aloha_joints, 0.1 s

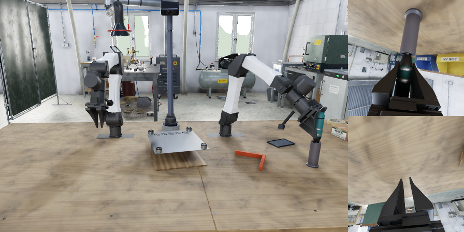R joints -6 -16 115 60 90 0, 305 -323 139, 37 -3 -93, 9 100 0, 18. L joints -36 9 106 13 90 0, 446 576 134, 64 46 -61, -59 81 0, 33. Camera 1451 -45 502, -96 4 -27, 4 100 0
[-0.621, 0.152, 1.853, 0.220, 1.574, 0.003, 0.44, -0.096, -0.285, 2.000, 1.051, 1.568, -0.003, 0.24]

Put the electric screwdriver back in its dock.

[-0.621, 0.152, 1.889, 0.181, 1.572, 0.006, 0.30, -0.096, -0.285, 2.000, 1.051, 1.568, -0.003, 0.24]
